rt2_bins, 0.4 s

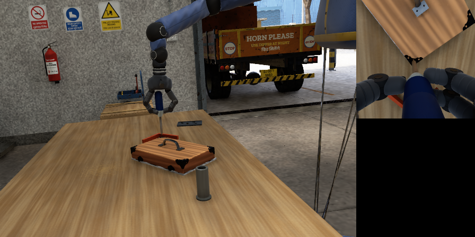R 853 -60 931, 7 0 -100, 96 27 7, 20, tips 0 -22 158, 15 20 160, -15 21 160. Base. Camera 542 1303 1222, 16 -96 -23, -99 -15 -8

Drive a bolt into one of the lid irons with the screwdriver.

0 127 129 125 128 128 128 246 128 128 128 128 128 128 128 128 128 128 128 128
